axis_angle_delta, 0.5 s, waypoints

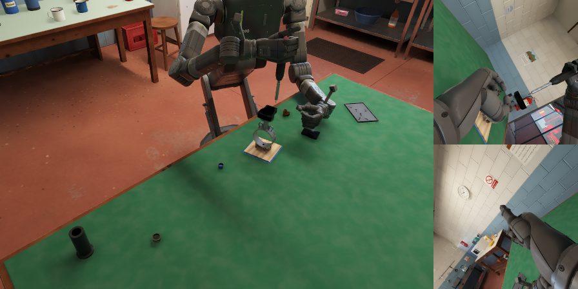R 576 -71 433, -16 98 7, 98 15 12, 0, tips 65 95 80, 22 45 74, 5 40 70, -12 39 70, -29 47 74. L 592 -25 150, -10 -95 29, -99 9 -5, 4, tips 18 -33 107, 18 -61 108, 6 -44 74, -10 -40 66, -21 -39 59. Base. Camera 1455 -642 835, -73 24 -64, 32 95 0

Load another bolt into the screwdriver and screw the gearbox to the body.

right position: 0.1 -5.3 -1.9; rotation: 0.62 -0.27 -0.74 1.2; gripper: 0.0; thumb: -0.1 0.1 0.0; index: 0.0 0.1 -0.2; middle: 0.0 0.2 -0.3; ring: 0.0 0.1 -0.3; little: 0.0 0.0 0.0
left position: 0.0 0.0 0.0; gripper: 0.3; thumb: 0.0 -0.1 0.0; index: 0.0 0.0 0.0; middle: 0.0 0.0 0.0; ring: 0.0 0.0 -0.1; little: -0.1 -0.1 -0.1
base: 0.0 0.0 0.0
